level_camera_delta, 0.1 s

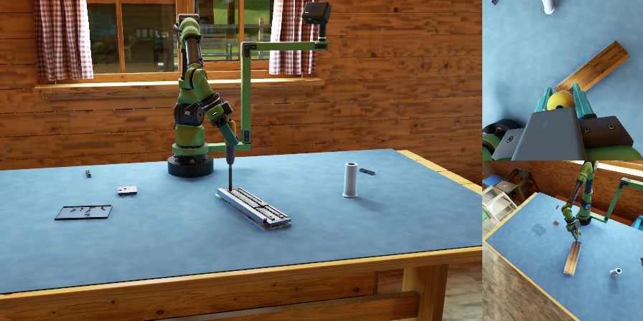R -25 382 1556, 50 86 0, 0 0 -100, 39. Camera 570, 0 28 96, 100 0 0

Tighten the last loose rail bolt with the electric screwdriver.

R501497501500500500462
